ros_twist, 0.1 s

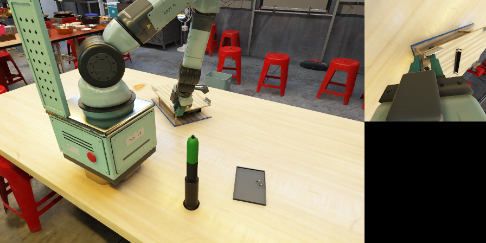R 347 -46 76, 25 39 -89, 47 75 46, 28. Camera -430 -567 579, 72 46 -51, 54 -84 -1

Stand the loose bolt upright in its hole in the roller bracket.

twist: {linear: {x: 0.000, y: 0.000, z: 0.000}, angular: {x: 0.00, y: 0.00, z: 0.00}}
gripper: {position: 0.023}
